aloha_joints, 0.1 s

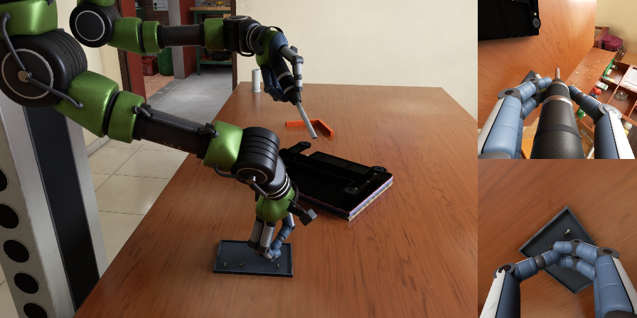R joints -11 0 71 35 -51 114, 450 -105 13, -4 -7 -100, -50 -86 8, 0, tips 0 -4 127, 12 4 130, -12 4 130. L joints 10 -22 114 86 -54 102, 461 107 279, 47 -58 -67, 56 -39 73, 20, tips 0 21 145, 12 -17 146, -12 -15 145. Torso joints 783. Base. Camera 512 -728 511, -18 89 -42, 98 19 -2
[0.182, -0.383, 1.986, 1.502, -0.946, 1.775, 0.16, 0.000, 0.021, 0.145, 0.012, -0.017, 0.146, -0.012, -0.015, 0.145, -0.198, 0.002, 1.232, 0.604, -0.884, 1.984, 0.00, 0.000, -0.004, 0.127, 0.012, 0.004, 0.130, -0.012, 0.004, 0.130, 0.783, 0.000, 0.000, 0.000]

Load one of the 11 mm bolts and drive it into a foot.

[0.183, -0.384, 1.989, 1.499, -0.947, 1.779, 0.04, 0.000, -0.011, 0.129, 0.012, 0.010, 0.133, -0.012, 0.008, 0.134, -0.198, -0.014, 1.289, 0.585, -0.918, 2.013, 0.00, 0.000, -0.003, 0.127, 0.012, 0.003, 0.129, -0.012, 0.002, 0.129, 0.783, 0.000, 0.000, 0.000]
